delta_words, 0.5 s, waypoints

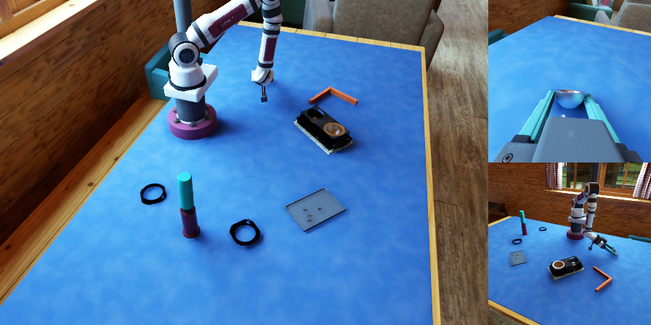R 76 791 1291, 3 55 84, 100 0 -4, 54. Camera 814, 0 71 71, 100 0 0

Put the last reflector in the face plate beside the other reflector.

R right 0 open 26
